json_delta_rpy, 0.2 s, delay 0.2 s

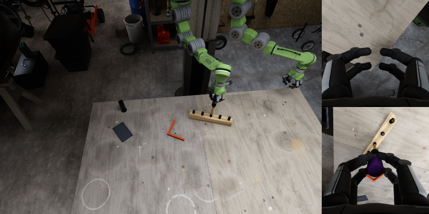R 588 -20 269, -1 1 -100, 94 34 -1, 7, tips 19 -12 145, 18 11 145, -18 11 145, -18 -13 146. L 409 588 137, -1 0 -100, -86 -51 1, 16, tips 18 16 131, 18 -16 131, -18 -16 131, -18 16 131. Base. Camera 1354 -345 1286, -59 -3 -81, 5 100 -7

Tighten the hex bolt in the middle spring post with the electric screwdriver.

{"right": {"position": {"x": 0.5, "y": -0.3, "z": -1.4}, "grip": 0.00, "index": {"index_x": 1.0, "index_y": 0.0, "index_z": -0.1}}}
